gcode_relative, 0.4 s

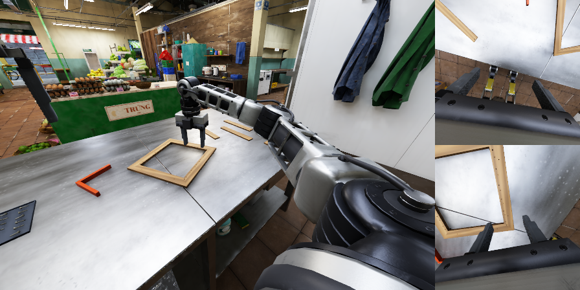R 533 -362 910, 0 0 -100, -88 -47 0, 62. L 439 22 1126, 0 0 -100, 0 -100 0, 110. Base. Head -45 30. Camera 104 -64 1197, 61 -61 -50, -71 -71 0

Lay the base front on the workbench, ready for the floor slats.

T1 G91 G1 X8.9 Y-5.8 Z-2.2 A0.2 B0.2 C-3.5 S61.9
